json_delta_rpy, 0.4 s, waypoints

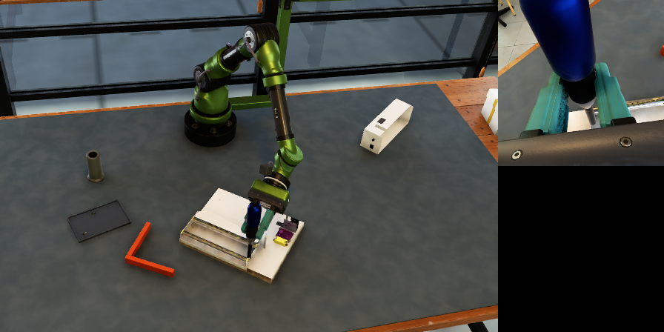R 553 -1 133, 70 -58 -42, -64 -77 0, 30. Camera 1477 -307 1243, -70 21 -68, 23 97 7

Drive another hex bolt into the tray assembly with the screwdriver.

{"arm": {"position": {"x": -1.4, "y": -2.6, "z": 0.8}, "rotation": {"roll": 0.0, "pitch": -0.4, "yaw": -0.1}, "grip": 0.21}}
